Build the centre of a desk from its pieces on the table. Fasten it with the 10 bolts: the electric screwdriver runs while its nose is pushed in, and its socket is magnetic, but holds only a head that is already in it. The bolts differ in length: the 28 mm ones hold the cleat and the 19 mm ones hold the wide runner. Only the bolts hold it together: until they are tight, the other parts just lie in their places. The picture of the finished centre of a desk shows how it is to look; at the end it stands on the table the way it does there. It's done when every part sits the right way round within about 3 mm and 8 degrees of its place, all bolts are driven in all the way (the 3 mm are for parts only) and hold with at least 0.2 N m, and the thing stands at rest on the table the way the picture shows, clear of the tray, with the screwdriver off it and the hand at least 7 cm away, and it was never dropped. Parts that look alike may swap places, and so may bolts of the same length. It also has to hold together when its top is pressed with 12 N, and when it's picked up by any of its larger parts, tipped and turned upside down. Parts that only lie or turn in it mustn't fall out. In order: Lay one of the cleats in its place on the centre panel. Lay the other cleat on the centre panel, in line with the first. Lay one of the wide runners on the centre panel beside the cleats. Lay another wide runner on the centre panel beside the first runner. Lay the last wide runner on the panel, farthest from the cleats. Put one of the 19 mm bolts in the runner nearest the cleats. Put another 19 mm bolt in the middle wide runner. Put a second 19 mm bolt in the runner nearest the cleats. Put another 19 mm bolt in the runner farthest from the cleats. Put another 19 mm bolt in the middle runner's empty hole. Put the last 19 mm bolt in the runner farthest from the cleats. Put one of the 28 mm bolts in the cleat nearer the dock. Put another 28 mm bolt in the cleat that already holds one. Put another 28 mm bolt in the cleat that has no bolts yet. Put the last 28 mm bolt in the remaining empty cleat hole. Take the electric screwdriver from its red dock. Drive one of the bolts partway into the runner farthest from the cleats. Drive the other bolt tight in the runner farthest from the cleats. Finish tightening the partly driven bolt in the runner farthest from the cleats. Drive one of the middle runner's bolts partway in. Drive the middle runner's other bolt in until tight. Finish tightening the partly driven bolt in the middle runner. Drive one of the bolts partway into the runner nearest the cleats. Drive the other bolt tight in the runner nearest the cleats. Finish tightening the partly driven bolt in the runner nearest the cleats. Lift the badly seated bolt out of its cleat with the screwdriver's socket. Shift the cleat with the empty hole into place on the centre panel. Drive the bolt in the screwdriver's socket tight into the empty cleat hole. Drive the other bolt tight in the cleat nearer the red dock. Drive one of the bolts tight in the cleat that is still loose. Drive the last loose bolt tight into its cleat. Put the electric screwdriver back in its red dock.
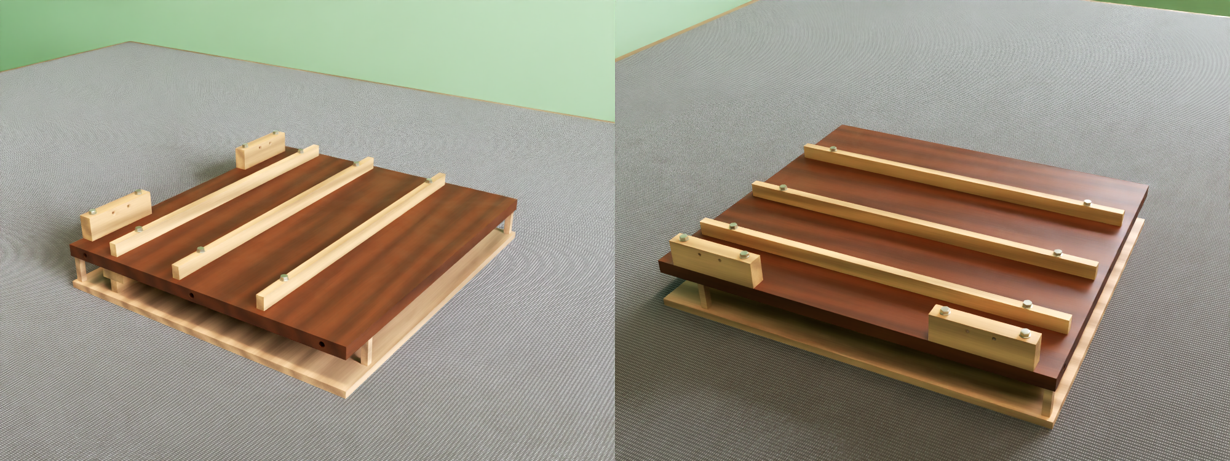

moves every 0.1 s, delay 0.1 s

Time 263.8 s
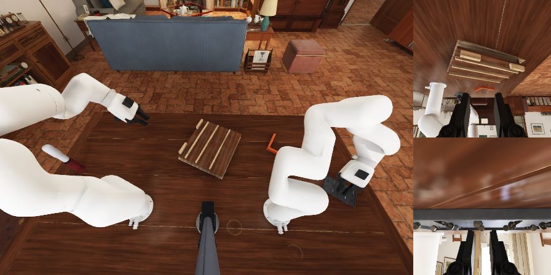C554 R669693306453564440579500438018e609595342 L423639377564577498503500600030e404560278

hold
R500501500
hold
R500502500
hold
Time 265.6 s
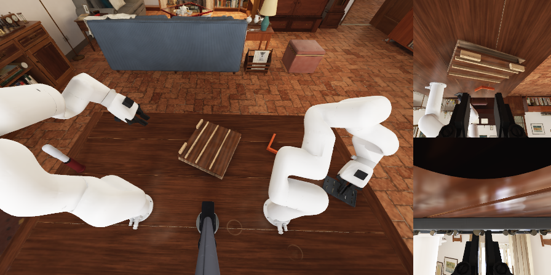C554 R670694306453564440579500438007e610595343 L423639377564577498503500600030e404560278

hold
hold
hold
hold
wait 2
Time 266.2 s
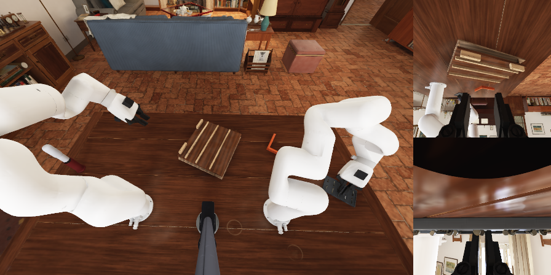C554 R670694306453564440579500438007e610595343 L423639377564577498503500600030e404560278

hold
hold
Re498504503
hold
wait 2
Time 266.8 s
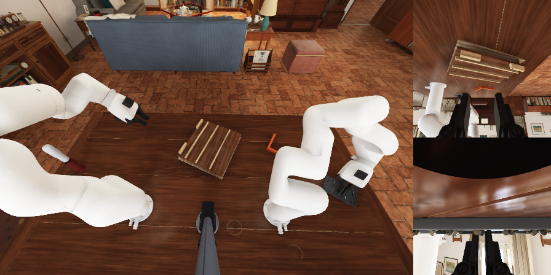C554 R670694306453564440579500438007e609596343 L423639377564577498503500600030e404560278

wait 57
R500499500
R499495500501500500500
R497486505503498498500
R495479512506497496500
R490480524510494493500
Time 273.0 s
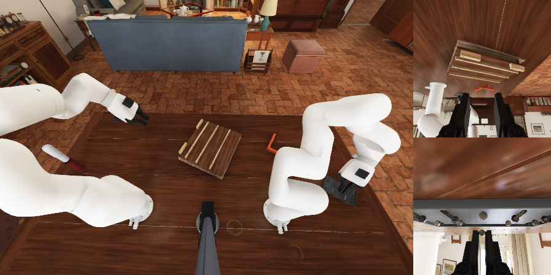C554 R669690307455567441580500440007e607593343 L423639377564577498503500600030e404560278

R483484531515492490500
R479489539519490487500
R475494539521489486500
R471497541521488487500
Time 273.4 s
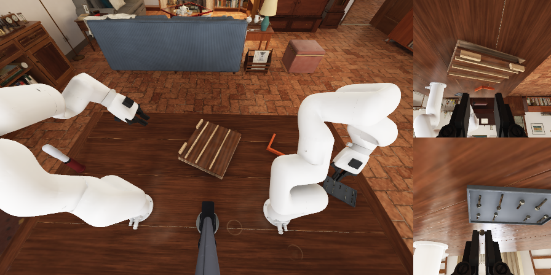C554 R661683322474586455587500450007e591577333 L423639377564577498503500600030e404560278

R469498541520488489500
R467499541519489491500e474479450
R464500539518489493500
R463498537515489494500
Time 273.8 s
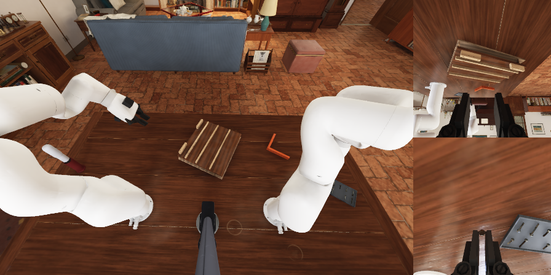C554 R647683339495598480594498466007e577563309 L423639377564577498503500600030e404560278

R462496535512489495500
R458494535510488497500
R456494531507488498500e469506481
R456494529504489499500
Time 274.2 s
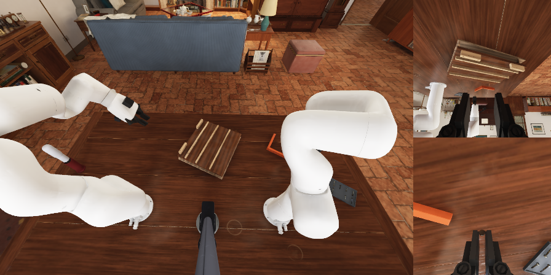C554 R630681354503600497598496481007e560564301 L423639377564577498503500600030e404560278

R454494529502489500500
R453496525501489500500e485504486
R452497522500489500500
R451497520500489500500
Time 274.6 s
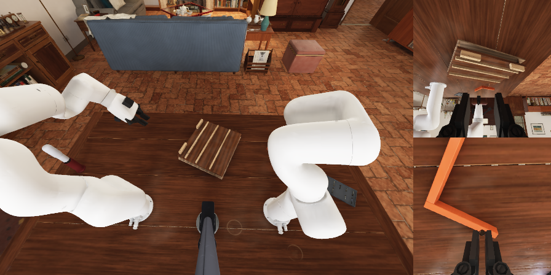C554 R610679365504600500600496497007e551566294 L423639377564577498503500600030e404560278

R452496518500490501500e491503487
R452496516500490501500
R450496517500490501500e496502489
R450498514500490500500
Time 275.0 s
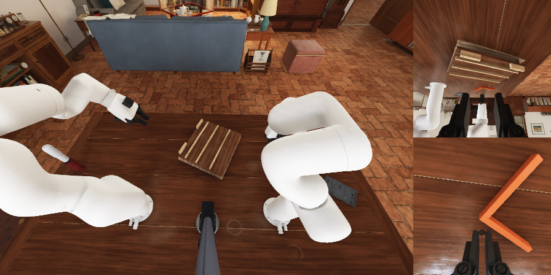C554 R589677373504600501599496513007e546568288 L423639377564577498503500600030e404560278

R451498512500490500500
R449498509500490500500e497502491
R450498506500490500500
R448498504500490501500
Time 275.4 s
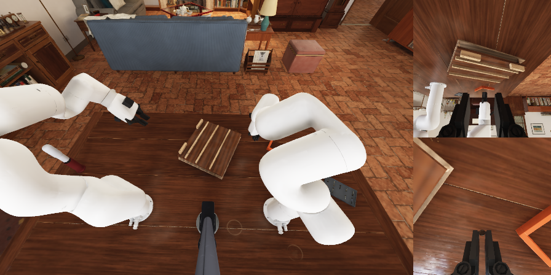C554 R567677377504600502596495527007e544569284 L423639377564577498503500600030e404560278

R449497501501490501500
R448496499502490502500e500501487
R449494498503490502500
R451494497505491503500
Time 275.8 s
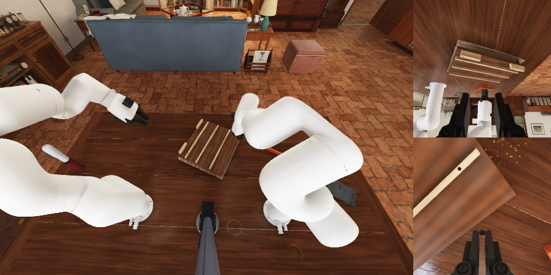C554 R545675378502600504591496541007e542570279 L423639377564577498503500600030e404560278

R448496494507490504500
R449496492508491505500e505499482
R447495489509490506500
R450495487510491506500
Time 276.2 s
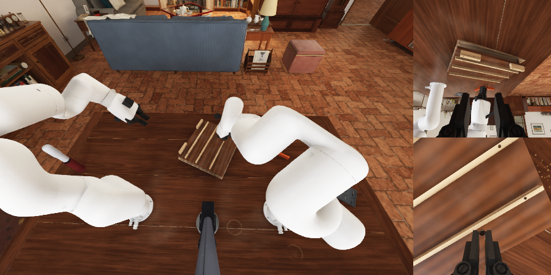C554 R522673375495599515584496554007e543571272 L423639377564577498503500600030e404560278

R449496484510490507500
R452497482510491508500
R452498480510491509500e512495492
R454499479511490509500
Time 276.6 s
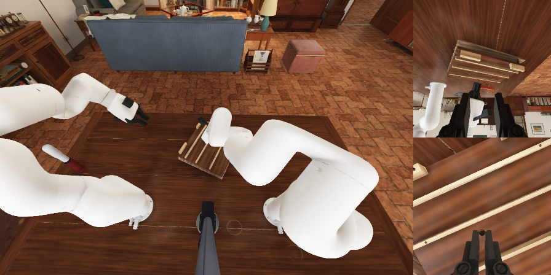C554 R500671367482594527576496565007e546571264 L423639377564577498503500600030e404560278

R454498478511490510500
R459502479509492509500
R466508482508493507500
R478514488506495505500
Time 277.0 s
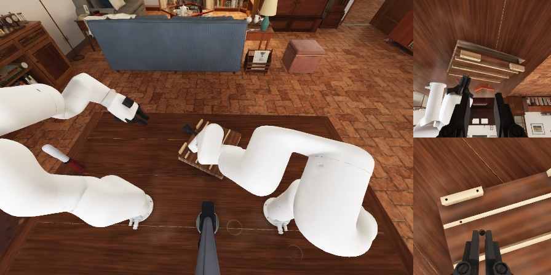C554 R482672359466586537567496574007e550569265 L423639377564577498503500600030e404560278

R486518491503497504500
R494517495
R497512497
R500507499
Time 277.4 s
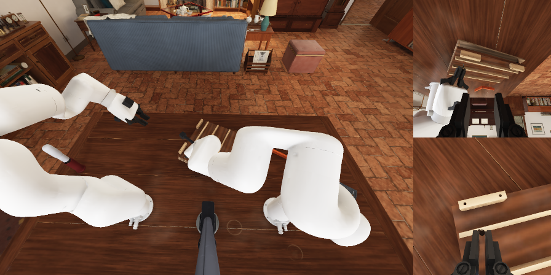C554 R476678355460583539565495576007e545570270 L423639377564577498503500600030e404560278

R500501500500500500500
hold
hold
hold
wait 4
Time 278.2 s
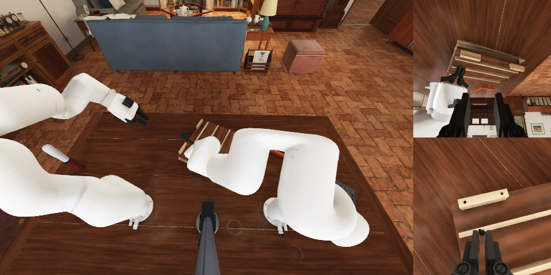C554 R476679355460583539565495576007e544571270 L423639377564577498503500600030e404560278

hold
R500500501
R499499501
R499499500
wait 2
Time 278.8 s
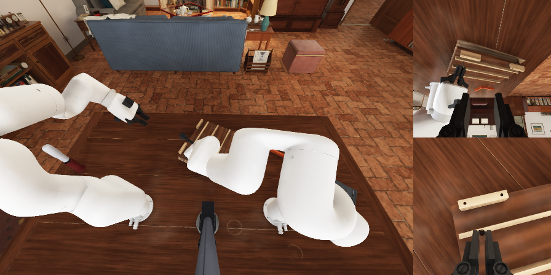C554 R476679355460583539565495576007e544571270 L423639377564577498503500600030e404560278

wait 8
R500502499
R499503499
hold
hold
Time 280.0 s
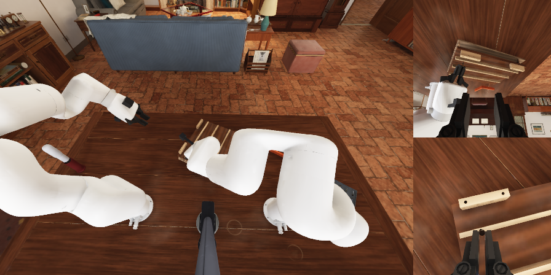C554 R476680355460583539565495576007e543571270 L423639377564577498503500600030e404560278

hold
hold
Re501498505
hold
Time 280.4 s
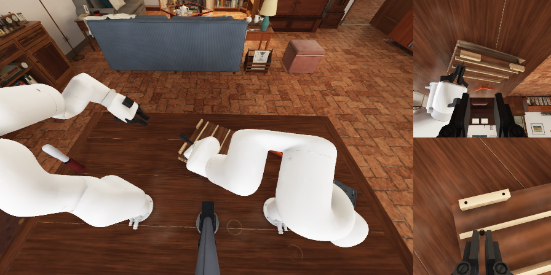C554 R476680355460583539565495576007e543571270 L423639377564577498503500600030e404560278

hold
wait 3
R500501500
R500502500
R500502500
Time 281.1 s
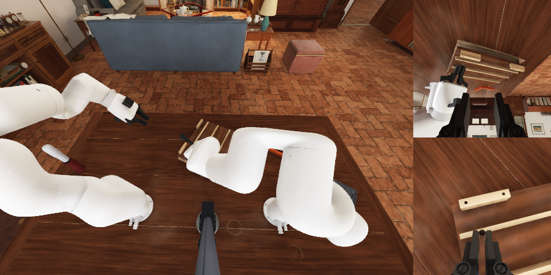C554 R476680355460583539565495576007e544571271 L423639377564577498503500600030e404560278

R500502500
hold
R500502500
hold
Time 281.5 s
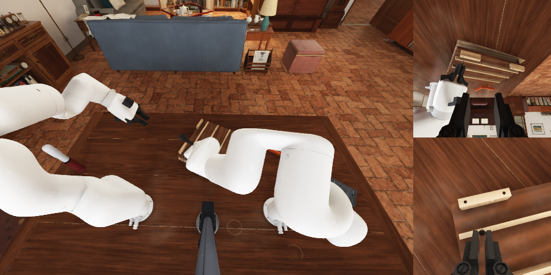C554 R476681355460583539565495576007e543571271 L423639377564577498503500600030e404560278

R500502500
hold
R500502500
R500502500
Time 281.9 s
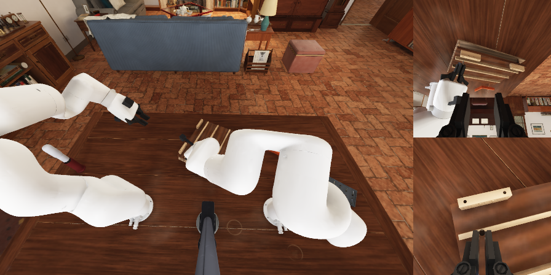C554 R476682355460583539565495576007e542572270 L423639377564577498503500600030e404560278

hold
R500501500
R500502500
hold
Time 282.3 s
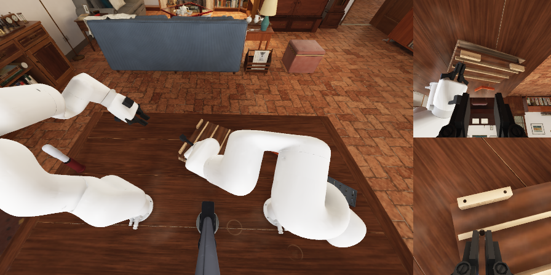C554 R476682355460583539565495576007e541572270 L423639377564577498503500600030e404560278

hold
hold
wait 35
R500500500500500500515
R500500500500500500510
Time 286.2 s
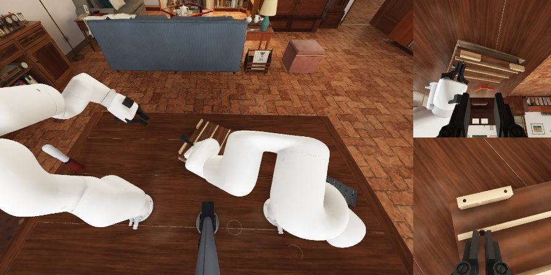C554 R476683355460583539565495576007e541573270 L423639377564577498503500600030e404560278

hold
hold
R500498500
R500494500
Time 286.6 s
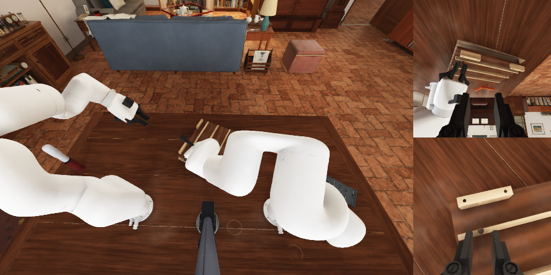C554 R476683355460583539565495576022e541573270 L423639377564577498503500600030e404560278

R505489502500501499500
R512485506499503498505
R522486510497506497504
R532491514494508496500
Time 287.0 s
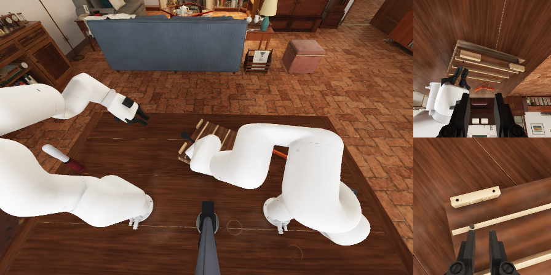C554 R480677357464584539567494574015e546569272 L423639377564577498503500600030e404560278

R542497517493510495500
R549501521493511494500
R550503519492511494500
R553502520492512494500
